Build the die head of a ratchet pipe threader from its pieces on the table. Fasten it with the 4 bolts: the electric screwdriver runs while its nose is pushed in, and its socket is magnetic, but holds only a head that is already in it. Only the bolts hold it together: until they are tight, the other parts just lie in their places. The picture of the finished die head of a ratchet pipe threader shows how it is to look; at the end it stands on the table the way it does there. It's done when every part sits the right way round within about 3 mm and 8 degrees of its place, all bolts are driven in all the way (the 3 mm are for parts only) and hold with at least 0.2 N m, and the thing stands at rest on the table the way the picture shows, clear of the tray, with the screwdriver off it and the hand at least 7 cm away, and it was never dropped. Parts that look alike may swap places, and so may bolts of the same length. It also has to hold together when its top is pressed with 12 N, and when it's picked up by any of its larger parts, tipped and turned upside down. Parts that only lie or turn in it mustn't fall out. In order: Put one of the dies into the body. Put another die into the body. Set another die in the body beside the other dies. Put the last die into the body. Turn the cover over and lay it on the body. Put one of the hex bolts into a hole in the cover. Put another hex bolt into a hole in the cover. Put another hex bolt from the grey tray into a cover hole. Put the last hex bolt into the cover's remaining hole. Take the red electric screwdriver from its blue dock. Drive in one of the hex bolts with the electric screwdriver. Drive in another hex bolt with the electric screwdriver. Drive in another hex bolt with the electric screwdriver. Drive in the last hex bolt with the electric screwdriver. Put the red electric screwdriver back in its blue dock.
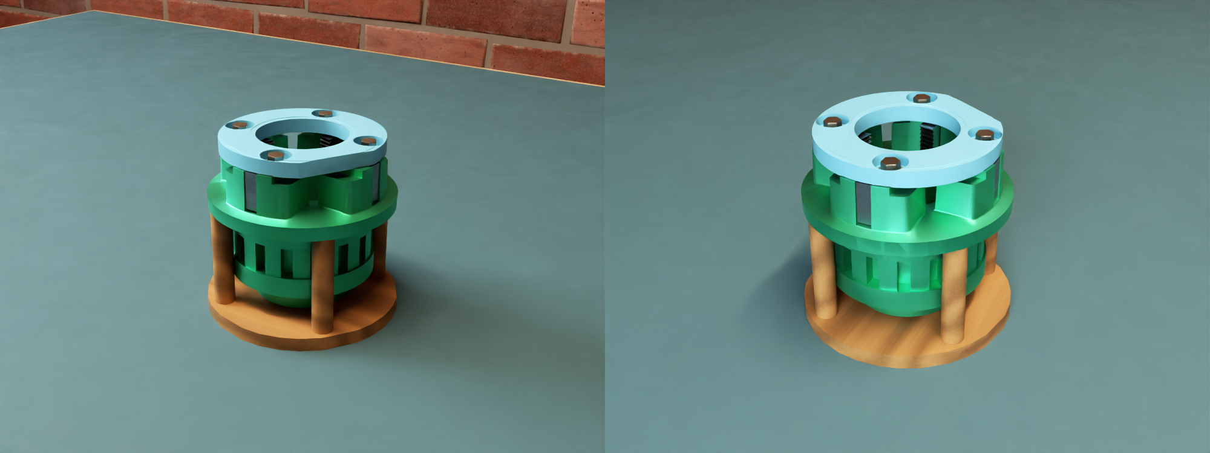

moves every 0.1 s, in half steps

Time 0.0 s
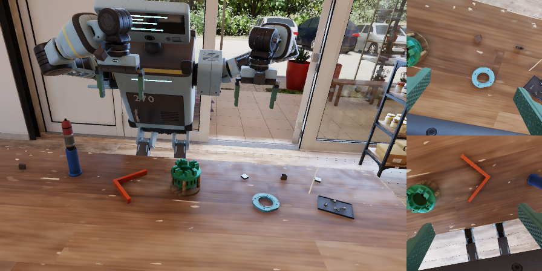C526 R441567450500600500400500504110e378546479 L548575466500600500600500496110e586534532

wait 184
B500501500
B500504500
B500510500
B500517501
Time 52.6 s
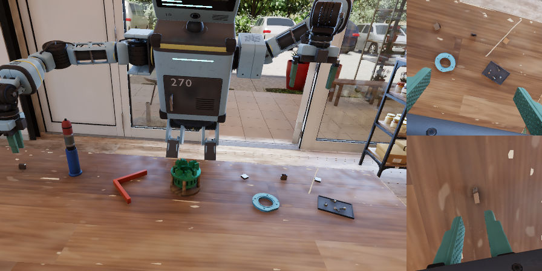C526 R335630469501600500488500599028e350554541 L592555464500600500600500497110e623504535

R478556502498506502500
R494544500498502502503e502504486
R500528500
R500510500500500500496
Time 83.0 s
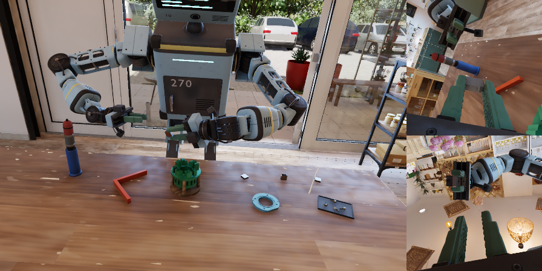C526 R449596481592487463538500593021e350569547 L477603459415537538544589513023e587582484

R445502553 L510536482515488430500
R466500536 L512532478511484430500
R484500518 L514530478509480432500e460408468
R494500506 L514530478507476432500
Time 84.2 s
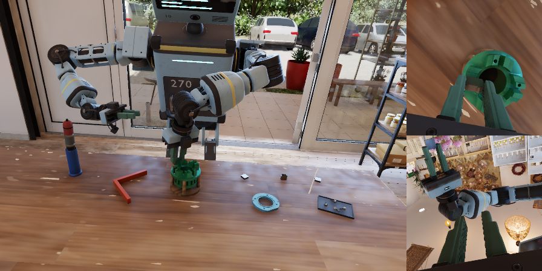C526 R443596487592486463537500593021e348561554 L485622448488598517584500555023e557545472

L500512500
hold
L500502500
hold
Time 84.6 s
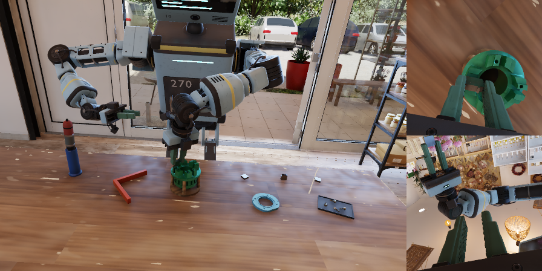C526 R443596487592486463537500593021e348561554 L485623448488598517584500555023e557546472

L500500500
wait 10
L500502498
L500504494
L500506492
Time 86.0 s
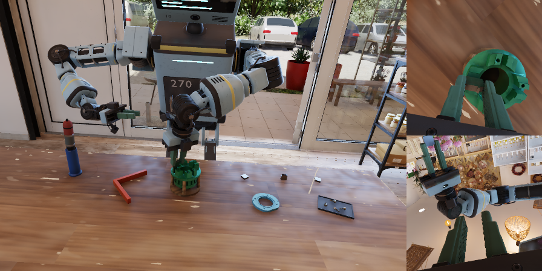C526 R443596487592486463537500593021e348561554 L485624447488598517584500555023e556547472

hold
L500504498
L502506498
L502506498
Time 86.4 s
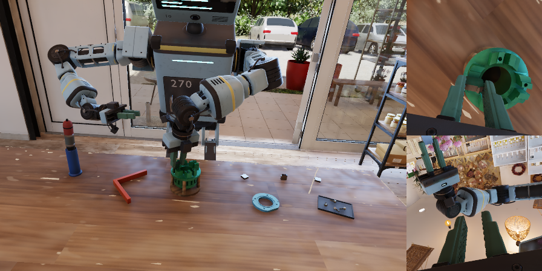C526 R443596487592486463537500593021e348561554 L485625447488598517584500555023e556547472

hold
L502502498500500498500
L502502498496500496500
L500502500492500494500
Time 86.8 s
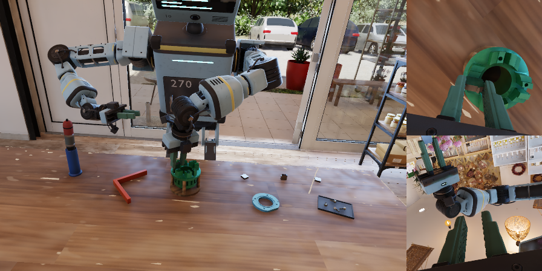C526 R443596488592486463537500593021e348561554 L485625447490598515584500555023e556548472

L500504500486500492500
L500504500484500490500
L500502500484500490500
L500504500486500490500e482478504
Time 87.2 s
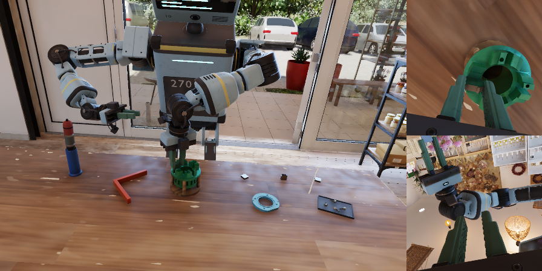C526 R443596487592486463537500593021e348561554 L485626447497600505584500555023e553544472

L500508500488500492500
L500510500492500496500
L500512500
L500512500
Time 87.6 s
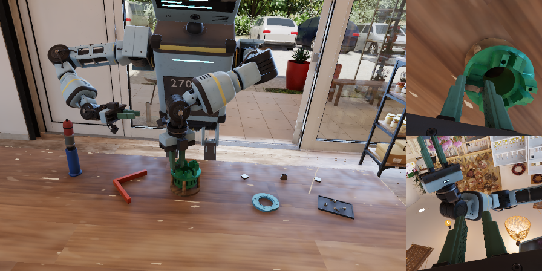C526 R443596487592486463537500593021e348561554 L485628447500600500584500555023e551542473

L500512500
L500512500
L500510498
hold
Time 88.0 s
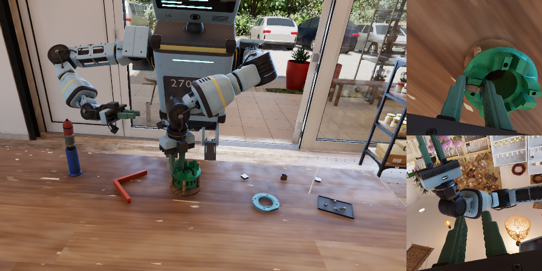C526 R443596487592486463537500593021e348561554 L485630447500600500584500554023e551544472

L500502500
hold
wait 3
L500500500500500498515
L500500500500500498509
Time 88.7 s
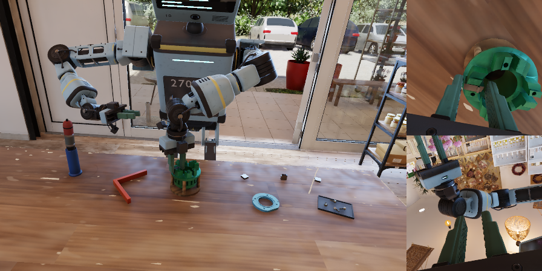C526 R443596487592487463537500593021e348561554 L485630447501600500584500555036e550544472

L500500500500500500500
hold
L502500500
L502500502
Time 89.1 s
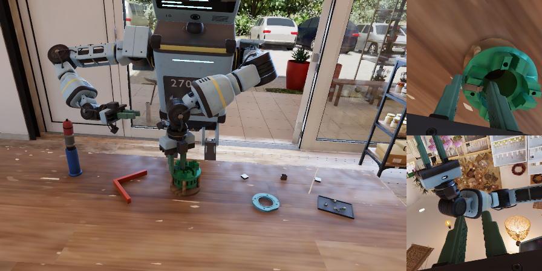C526 R443596487592486463537500593021e348561554 L485630447500600500584500555032e550544472

L504500502
L504500502
L504500502
L504500502
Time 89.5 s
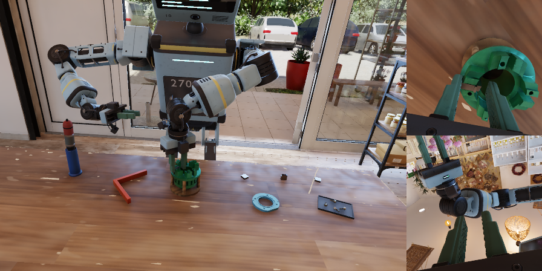C526 R443596487592486463537500593021e348561554 L486630447500600500584500555032e551544472

L504500502
L504500502
L504500502
L504500504
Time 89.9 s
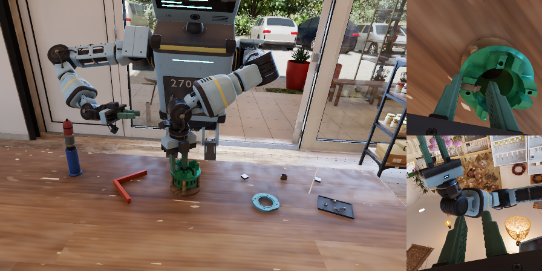C526 R443596487592486463537500593021e348561554 L486630448500600500584500555033e552543472

L500500500
hold
hold
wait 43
L500496500
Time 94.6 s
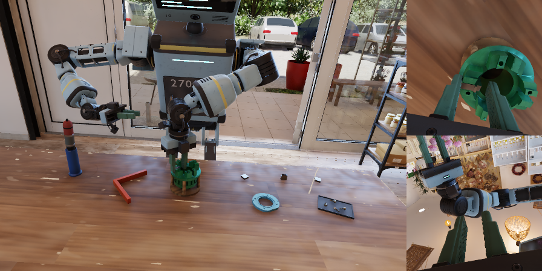C526 R443596487592486463537500593021e348561554 L486630448500600500584500555032e552544472

L498488500
L498476500
L504466500
L514460502
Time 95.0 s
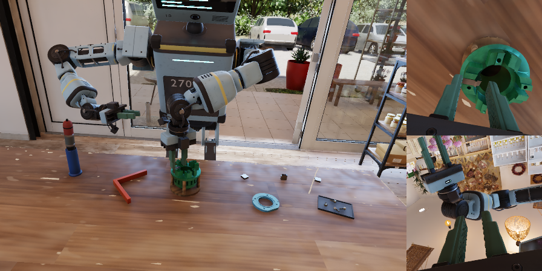C526 R443596487592486463537500593021e348561554 L486626448500600500584500555032e553541473

L534472510
L558488521500500500505
L582504527e576478507
L596512529
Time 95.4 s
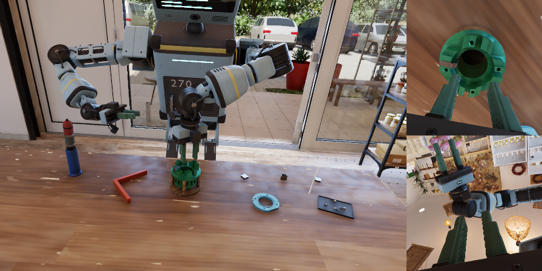C526 R443596487592486463537500593021e348561554 L497622451500600499584500554037e564536474

L602520533
L600518531e588492523
L602524533
L602522533502498500505
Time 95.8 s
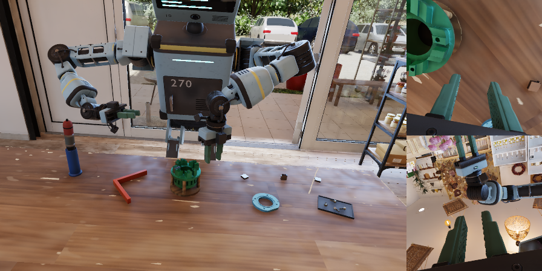C526 R443596487592486463537500593021e348560554 L519626458500600499584501555037e584534478

L602526535
L602518533500500500503e599522547
L598520531e599538555
L594526531e589544559
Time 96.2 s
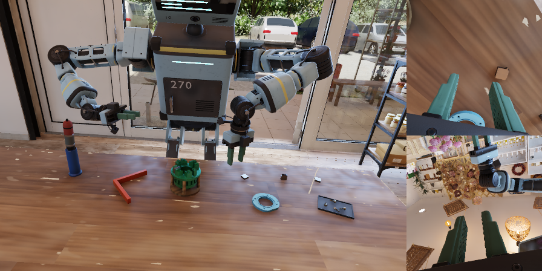C526 R443597488592487463537499593021e348561554 L541632466500600500584500555041e605540488

L574530521
L552548519e544548534
L528544506
L512542502
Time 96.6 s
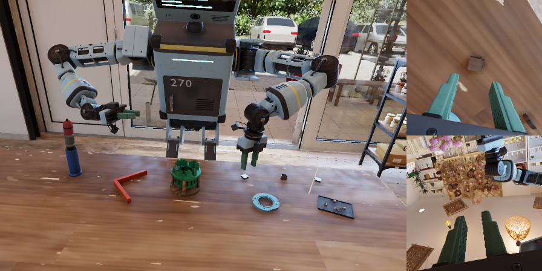C526 R443596487592487463537500593021e348561554 L553640469500600500584500555041e616549496

L502530500
L500516500
L500506500
hold
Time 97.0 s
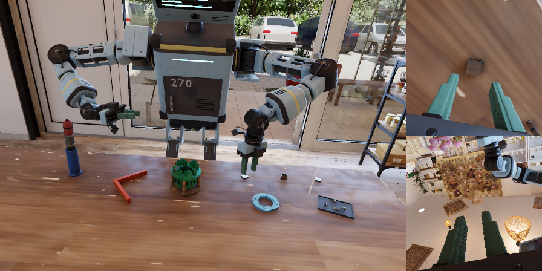C526 R443596487592487463537500593021e348561554 L553644469500600500584500555041e615551496

hold
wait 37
L498504500
L498512498
L498524498
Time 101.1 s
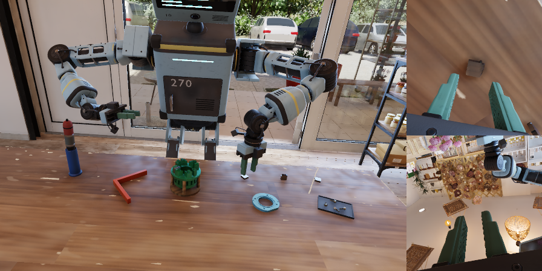C526 R443596487592486463537500593021e348561554 L553645469500600500584500555041e615552495

L500530498
L500530498
L500524500
L500514500
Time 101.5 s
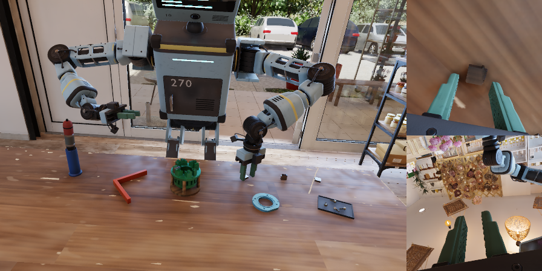C526 R443596487592487463537500593021e348561554 L553651469500600500584500555041e613555494

L500506500
hold
hold
L500500500500500500460
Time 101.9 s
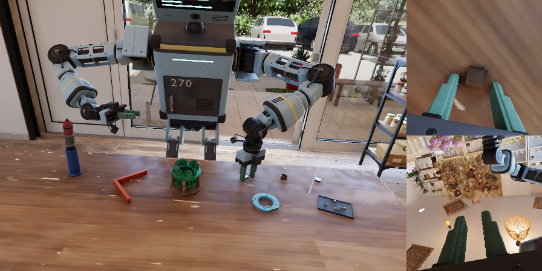C526 R443596487592486463537500593021e348561554 L553652469500600500584500555041e613555494

hold
hold
hold
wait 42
R502500498502500500500 L500500500
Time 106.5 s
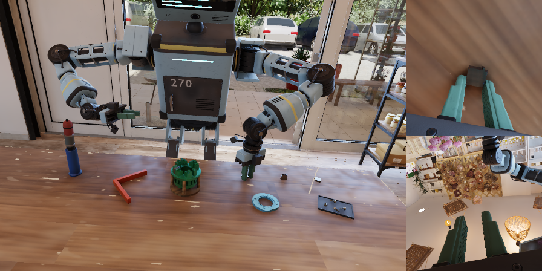C526 R443596487592486463537500593021e348561554 L553652469500600500584500555022e613555494

R504498496504498500500 L500496502
R510494490514496498504 L500482502
R518492480530492498500 L500464500
R526488470544490496503 L494452498502494504500e510472506
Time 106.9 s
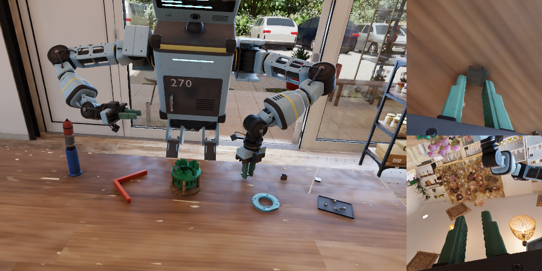C526 R445595485593490465534489593021e348562553 L553648469500600500584500555022e614554495

R532486462552488497500 L484442496506486510500
R534484460556488497504 L474440496510480516500
R534482460558492499500e508502458 L462438496514470522500
R536484462560492499500 L454440495520460528500
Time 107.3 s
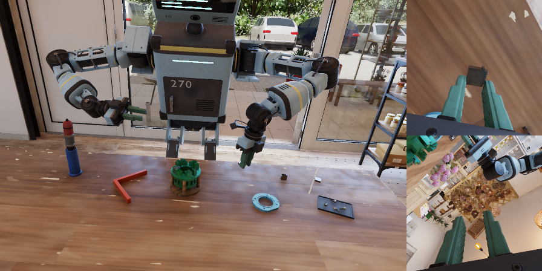C526 R452592477596501471526452584025e350565546 L548635468488599506574505567022e617549497

R536482462560494499500 L446438491524456532500
R536486460560496501500 L444440493528456532500
R536480458562496503503 L442434491530454532500
R538482458566498503500 L440430491534454532500
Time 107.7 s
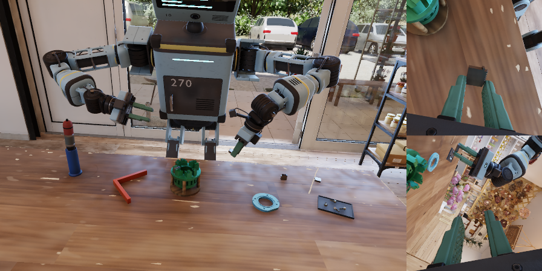C526 R460588468597512478523421556028e353562533 L536622467462591516546504589022e618548499

R540480458568502505500e527450422 L436426489540454532500
R540480456570504505500 L434424491546456533500
R540480456570506507503 L438428491546458531500e490504490
R540480458570506509500 L446434489542466526500
